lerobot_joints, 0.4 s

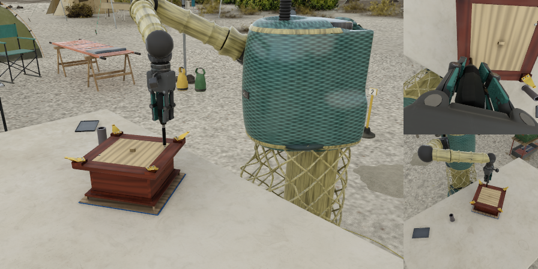R joints 117 14 76 110 -67 -75 47, 568 155 262, 0 1 -100, 68 -73 0, 29. Torso joints 585. Base. Camera 788 1321 661, -27 -89 -37, -96 30 -1
{"j1.pos": 116.9, "j2.pos": 14.2, "j3.pos": 76.4, "j4.pos": 110.1, "j5.pos": -67.3, "j6.pos": -75.3, "j7.pos": 47.2, "grip.pos": 26, "t1.pos": 584.5, "forward.pos": 0.0, "left.pos": 0.0, "turn_left.pos": 0.0}

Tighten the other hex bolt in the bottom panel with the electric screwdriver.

{"j1.pos": 116.8, "j2.pos": 14.2, "j3.pos": 76.1, "j4.pos": 110.3, "j5.pos": -67.5, "j6.pos": -75.0, "j7.pos": 47.2, "grip.pos": 0, "t1.pos": 584.6, "forward.pos": 0.0, "left.pos": 0.0, "turn_left.pos": 0.0}
